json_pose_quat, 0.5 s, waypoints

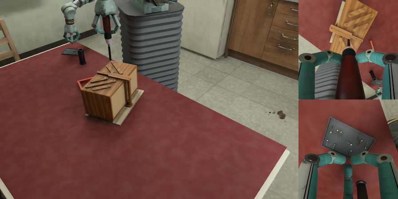R 537 -206 82, 7 -7 -99, -80 59 -10, 12, tips 0 -14 132, 12 7 132, -12 7 133. L 413 491 401, 1 1 -100, 98 17 1, 27, tips 0 24 132, 19 -10 132, -17 -8 132. Base. Camera 634 1547 835, -29 -74 -61, -93 37 -1
{"right": {"position": [0.537, -0.206, 0.082], "rotation": [0.015, -0.449, 0.892, -0.049], "gripper": 0.012, "thumb": [0.000, -0.014, 0.132], "index": [0.012, 0.007, 0.132], "middle": [-0.012, 0.007, 0.133]}, "left": {"position": [0.413, 0.491, 0.401], "rotation": [0.002, 0.643, 0.766, 0.006], "gripper": 0.027, "thumb": [0.000, 0.024, 0.132], "index": [0.019, -0.010, 0.132], "middle": [-0.017, -0.008, 0.132]}, "base": [0.000, 0.000, 0.000]}

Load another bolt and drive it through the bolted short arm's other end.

{"right": {"position": [0.535, -0.205, 0.073], "rotation": [0.022, -0.425, 0.904, -0.049], "middle": [-0.012, 0.008, 0.133]}, "left": {"position": [0.413, 0.491, 0.402], "gripper": 0.012, "thumb": [0.000, 0.007, 0.121], "index": [0.001, 0.008, 0.113], "middle": [-0.006, 0.001, 0.124]}}
